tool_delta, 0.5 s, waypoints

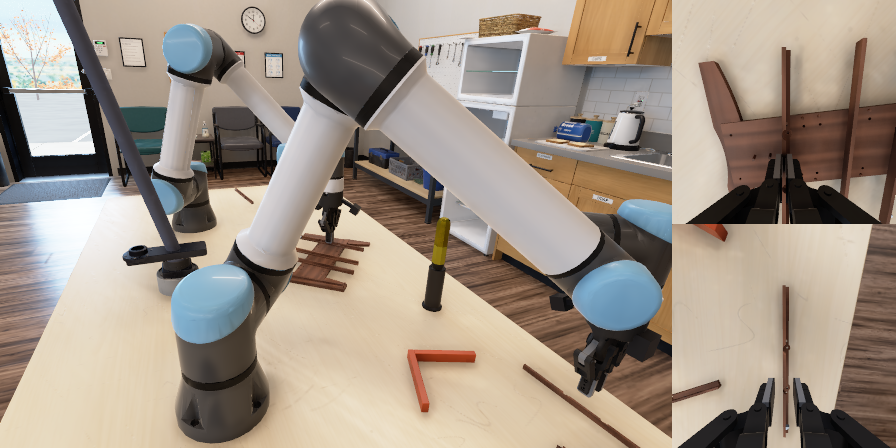R 433 449 475, 0 100 0, 88 0 47, 20. L -5 470 1083, 0 100 0, -39 0 -92, 3. Camera 521, 1 37 93, 100 -3 0

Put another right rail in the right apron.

R500500500 L501500502499499501497
